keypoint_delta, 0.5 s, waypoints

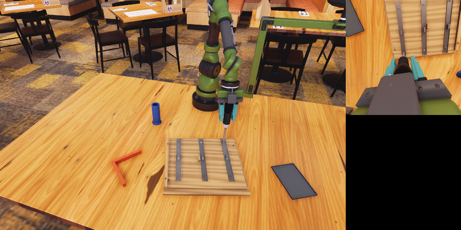R 206 562 718, 0 98 -21, -100 -1 -4, 39. Camera 720, -1 60 80, 100 2 0

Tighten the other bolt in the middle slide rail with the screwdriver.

R499498501490500499509500498
